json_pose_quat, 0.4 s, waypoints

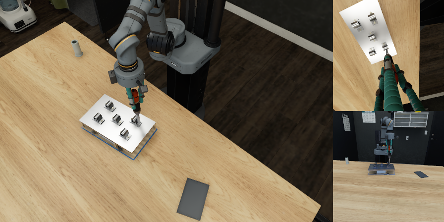R 490 188 243, 0 2 -100, -87 -50 -1, 33. Base. Camera 866 693 1080, -42 -38 -83, -67 74 0
{"arm": {"position": [0.490, 0.188, 0.243], "rotation": [0.008, -0.865, 0.501, 0.005], "gripper": 0.033}, "base": [0.000, 0.000, 0.000]}

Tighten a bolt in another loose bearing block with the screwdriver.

{"arm": {"position": [0.490, 0.189, 0.243], "rotation": [0.008, -0.865, 0.501, 0.006], "gripper": 0.000}}
